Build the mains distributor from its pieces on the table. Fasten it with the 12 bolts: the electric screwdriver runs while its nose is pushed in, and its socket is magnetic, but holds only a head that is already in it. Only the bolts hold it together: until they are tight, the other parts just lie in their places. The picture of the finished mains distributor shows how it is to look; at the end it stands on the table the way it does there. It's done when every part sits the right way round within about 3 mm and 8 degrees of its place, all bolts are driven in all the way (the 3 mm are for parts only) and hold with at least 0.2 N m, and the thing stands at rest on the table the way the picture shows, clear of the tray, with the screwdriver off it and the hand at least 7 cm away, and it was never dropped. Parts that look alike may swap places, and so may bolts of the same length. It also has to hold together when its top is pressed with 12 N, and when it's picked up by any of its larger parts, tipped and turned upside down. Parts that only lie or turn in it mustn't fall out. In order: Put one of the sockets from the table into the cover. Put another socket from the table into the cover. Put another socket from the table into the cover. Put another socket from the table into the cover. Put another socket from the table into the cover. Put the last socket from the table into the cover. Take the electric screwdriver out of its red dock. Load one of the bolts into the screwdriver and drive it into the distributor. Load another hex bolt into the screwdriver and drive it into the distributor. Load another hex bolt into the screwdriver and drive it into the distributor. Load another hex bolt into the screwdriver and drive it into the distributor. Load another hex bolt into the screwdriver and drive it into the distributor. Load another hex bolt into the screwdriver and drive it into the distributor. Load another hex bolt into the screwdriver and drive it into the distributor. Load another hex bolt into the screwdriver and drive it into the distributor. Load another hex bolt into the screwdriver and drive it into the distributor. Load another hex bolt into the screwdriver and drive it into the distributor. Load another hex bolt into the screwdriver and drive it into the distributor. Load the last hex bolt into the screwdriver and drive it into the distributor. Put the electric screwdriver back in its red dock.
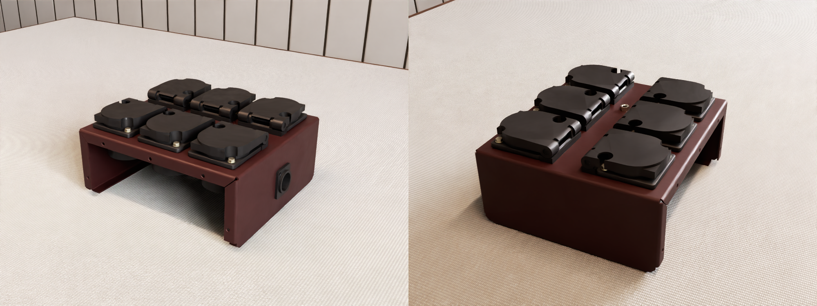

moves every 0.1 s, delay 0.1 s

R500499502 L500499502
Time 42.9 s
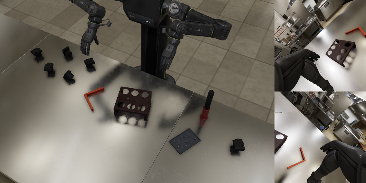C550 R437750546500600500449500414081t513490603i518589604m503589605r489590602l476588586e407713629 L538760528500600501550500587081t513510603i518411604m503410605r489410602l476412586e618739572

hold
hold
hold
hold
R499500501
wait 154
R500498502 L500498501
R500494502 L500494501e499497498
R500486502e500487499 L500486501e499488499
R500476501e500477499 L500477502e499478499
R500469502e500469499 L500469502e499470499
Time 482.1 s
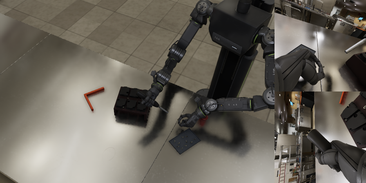C550 R512774466494476403425565488000t530555586i517530560m505528560r492525556l483524555e561787577 L556816471427556539533480592000t514466590i516456591m505463557r492465551l482466546e666762467

Rt498504498
hold
hold
Rl500511482
hold
Rm500509488
hold
Rt499504498r498512486
hold
Rl499510483
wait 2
Ri501507486 Lt501498499
hold
Rr499512486l499510483
hold
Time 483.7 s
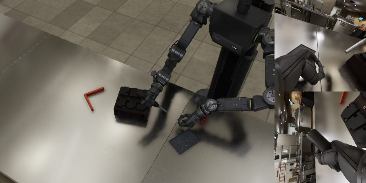C550 R512774466494476403425565488000t530555586i516530560m505528560r492525556l482524555e561787577 L556816471427556539533480592000t515466590i516456591m505463557r492465551l482466546e666762467

hold
Rt498505497
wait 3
Rm501509488
hold
L500498501
R500499501502502499500 L494494502500500501500
R499500501505504499500e500498494 L488488503
R499501501508507498500m500508488 L480482504501499502500
R498501500511509498500 L476478505501499503500
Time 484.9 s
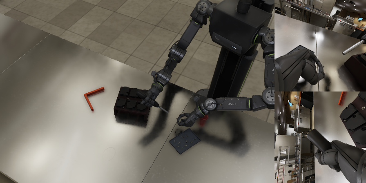C550 R511774466492478403425566492000t530555586i516530560m505528560r493525556l482524555e562787577 L554814471426556539533480592000t515466590i516456591m505463557r492465551l482466546e665761467

R498501500510509498500m499509488 L477479506
R499500500508507499500 L481482506e482492501
R500500501505504499500 L488489505
R500499501 L494493503
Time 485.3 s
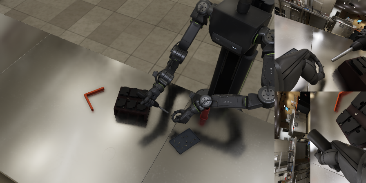C550 R510776465483489402426567505000t530555586i516530560m505528560r493525556l482524555e563786573 L546808473425553539533480592000t515466590i516456591m505463557r492465551l482466546e659760467

hold
L499497502
Lt500498499
hold
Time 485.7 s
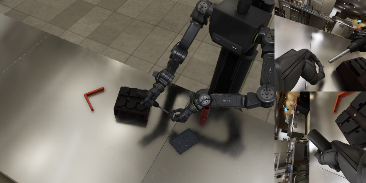C550 R510776465482490402427568507000t530555586i516530560m505528560r493525556l482524555e564786572 L545807473425553539533480592000t515466590i516456591m505463557r492465551l482466546e657758467

hold
hold
hold
hold
hold
hold
hold
hold
hold
hold
hold
hold
Ri502507486
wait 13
Rm500509488
hold
hold
hold
hold
Rt498505496
Ri501507486
hold
hold
hold
Rt499505498
hold
hold
Rt498505497
hold
hold
Rr498511485
hold
Rt498504498
hold
Rr499512486
hold
hold
hold
Rl499511483
hold
hold
hold
hold
hold
hold
hold
hold
hold
hold
Rt498504497
L499498500500499500500
L497495500501498500500
L496494500
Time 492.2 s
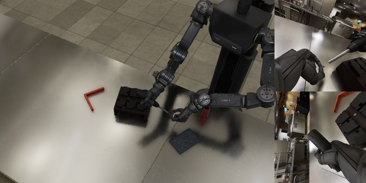C550 R510776465482490402427568507000t530555585i516530560m505528559r493525556l482524555e564786572 L545807473425553539533480592000t515466590i516456591m505463557r492465551l482466546e657758467

Ri502507486 L495493501
Rr499512487 L496495501500499500500
hold
L499497501
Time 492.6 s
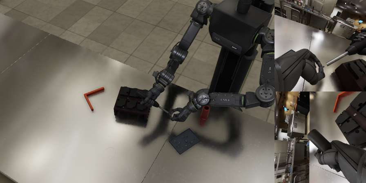C550 R510776465482490402427568507000t530555585i517530560m505528560r493525556l482524555e564786572 L543805473424553538531479593000t515466590i516456591m505463557r492465551l482466546e656758467

hold
hold
hold
L500499502
hold
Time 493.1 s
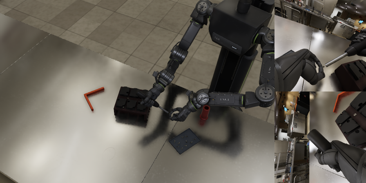C550 R510776465482490402427568507000t530555585i517530560m505528560r493525556l482524555e564786572 L543804473424553537531479593000t515466590i516456591m505463557r492465551l482466546e655758467

hold
L501499501
hold
hold
Rt499505498
hold
hold
Rt498505497
hold
Rr498512486
hold
hold
hold
Ri501507487
hold
hold
Rr499512486
Rt498505496
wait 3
Rm499509488
Rt498504498
hold
hold
Lt499498499
hold
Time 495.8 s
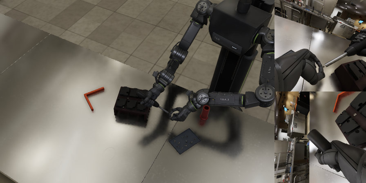C550 R510776465482490402427568507000t530555585i516530560m504528560r493525556l482524555e564786572 L543804473424553537531479593000t515466590i516456591m505463557r492465551l482466546e655758467

Rt498504498
hold
L500498502
L499498502t501499499
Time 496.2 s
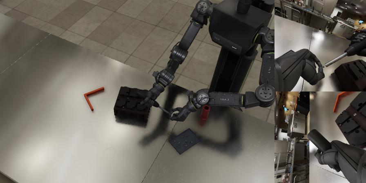C550 R510776465482490402427568507000t530555585i516530560m504528560r493525556l482524555e564786572 L543804473424553537531479593000t514466590i516456591m505463557r492465551l482466546e655758467

Rm500509488 L498497502
hold
L499497501
L499497501
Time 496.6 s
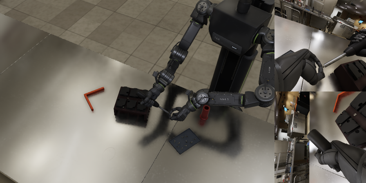C550 R510776465482490402427568507000t530555585i516530560m504528560r493525556l482524555e564786572 L542804473424553537531479593000t514466590i516456591m505463557r492465551l482466546e655757467

hold
L499498501
hold
hold
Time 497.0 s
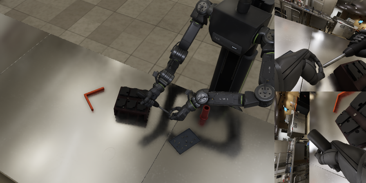C550 R510776465482490402427568507000t530555585i516530560m504528560r493525556l482524555e564786572 L542803473424553537531479593000t514466590i516456591m505463557r492465551l482466546e654757467

hold
hold
hold
Rm500509489
hold
hold
Ri502507486
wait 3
Rm500509488
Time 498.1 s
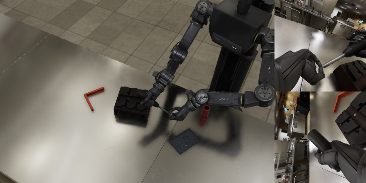C550 R510776465482490402427568507000t530555585i517530560m505528560r493525556l482524555e564786572 L541803473424553537531479593000t514467590i516456591m505463557r492465551l482466546e654757467

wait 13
Ri501507486
hold
hold
hold
hold
hold
hold
hold
hold
Rt499505497
hold
hold
hold
hold
hold
hold
hold
hold
hold
hold
Rt498504498
hold
hold
Rm499508488
hold
hold
hold
hold
hold
hold
Ri502507487
hold
hold
Rt498505497m500509488
hold
hold
Lt501498500
hold
hold
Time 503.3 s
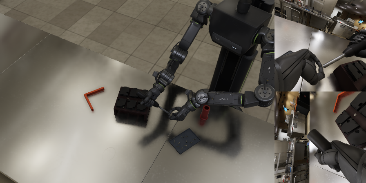C550 R510776465482490402427568507000t530555586i517530560m504528560r493525556l482524555e564786572 L541803473424553537531479593000t514467590i516456591m505463557r492465551l482466546e654757467

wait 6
L500499502t500499499i500501499
Lt499500500i500501500
Lt500501500i500499500
Lt500502500i500498500
Rm500509488 Lt501503500i500497500
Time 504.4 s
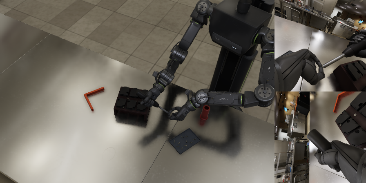C550 R510776465482490402426567507000t530555586i517530560m504528560r493525556l482524555e564786572 L541803473424553537531479593000t514467590i516455591m505463557r492465551l482466546e654757467

Lt500504500i499495500m500500501r500500501l500500501
Ri501507486 Lm500500502r500501502l500501502
Lr500501503l500501503
Lm500500502l501501502
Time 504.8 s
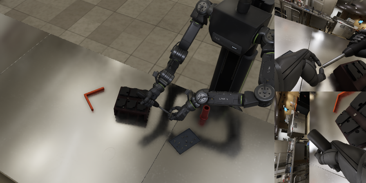C550 R510776465482490402427568507000t530555586i516530560m505528560r493525556l482524555e564786572 L541803474424553537531479593001t515471590i515450591m505463559r492466553l482467548e654757467

Lm500500502r500500502
L501500501m500500502l500500501
L502501501m500500502r500500501l500500501
R498495502 L503501501m500500502l500500501
R493489502
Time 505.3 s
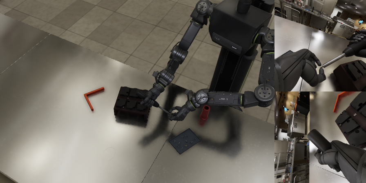C550 R510776465482490402427568507000t530555586i516530560m505528560r493525556l482524555e564786572 L541804473424553537531479593002t514471590i515450592m505464561r492466555l482467549e654757468

R488478504501500502500
R486468507501499505500e482488501
R483467511501498510500 L501494501
R477475517502497516500 L501484501e499488496
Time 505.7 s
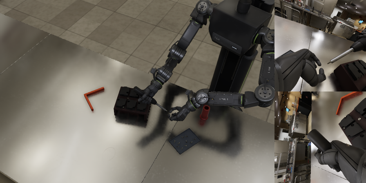C550 R506769466483490402424565507000t530555586i516530560m505528560r493525556l482524555e561784572 L542804473424553537531479593002t514471590i515450592m505464562r492466555l482467550e654758467

R472485520502496521500 L501476501
R469490521502495523500 L501474502
R469493521502495524500 L501479502
R469493521502495524500
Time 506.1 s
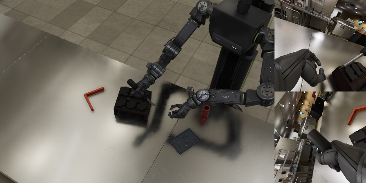C550 R497764472490489401411546504000t530555586i516530560m505528560r493525556l482524555e553781578 L542797474424553537531479593002t514471590i515450592m505464562r492466555l482467550e655754466

R470493521502495524500e476489523 L501494500
R469493522502495523500
R468493522502495523500
R468492522502495523500
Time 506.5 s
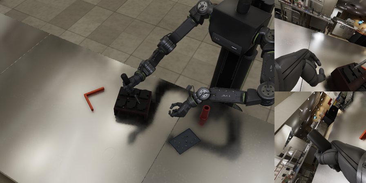C550 R487762479499489401402520499000t530555586i516530560m505528560r493525556l482524555e546779586 L542795473424553537531479593002t514471590i515450592m505464562r492466555l482467550e655752465

R470493520502495523500
R472494519502496521500 L501499501
R479500515502497517500
R487507510502498511500
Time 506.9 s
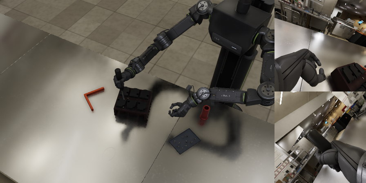C550 R476760485507492401400494494000t530555586i516530560m505528559r493525556l482524555e540774591 L542795474424553537531479593002t514471590i515450592m505464562r492466555l482467550e655752465

R494511505501499506500
R499509502
Rr498512486
R501501501
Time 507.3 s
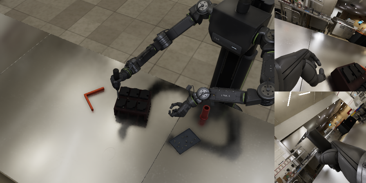C550 R474763487509493401401486492000t530555586i516530560m505528559r493525556l482524555e540773590 L542795474424553537531479593002t514471590i515450592m505464562r492466555l482467550e655752465

R501500501
hold
hold
Ri502507487
hold
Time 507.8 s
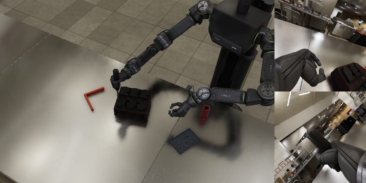C550 R473764487509493401401487493000t530555586i516530560m505528559r492525556l482524555e540773590 L542795474424553537531479593002t514471590i515450592m505464562r492466555l482467550e655752465

hold
hold
Rr499512486
hold
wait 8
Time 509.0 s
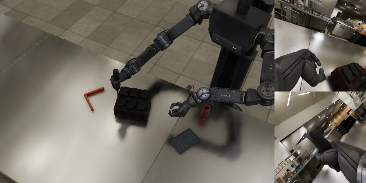C550 R473764487509493401401487493000t530555586i517530560m505528560r493525556l482524555e540773590 L542795474424553537531479593002t514471590i515450592m505464562r492466555l482467550e655752465

hold
hold
hold
hold
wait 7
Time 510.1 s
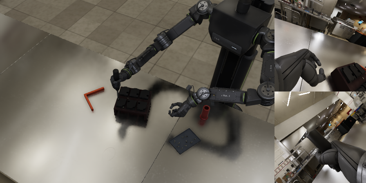C550 R473764487509493401401487493000t530555586i517530560m505528560r493525556l482524555e540773590 L542795474424553537531479593002t514471590i515450592m505464562r492466555l482467550e655752465

hold
hold
Ri501507486
hold
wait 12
